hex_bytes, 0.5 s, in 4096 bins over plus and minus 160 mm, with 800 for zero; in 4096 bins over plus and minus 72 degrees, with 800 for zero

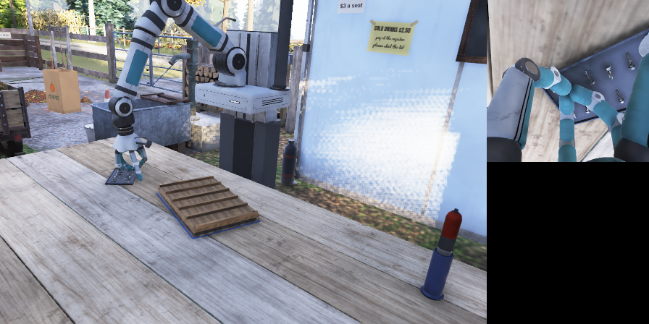R -401 517 1262, 9 99 7, -97 10 -21, 3, tips 0 -8 132, 109 -36 133, 6 8 133, -7 8 133, -109 -35 132. Base. Camera 1293, 2 34 94, 100 -5 0

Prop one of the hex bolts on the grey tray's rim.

5FE7077DD76284C800FF08008008007C481182F80080080080E7F17FB834812823800800800
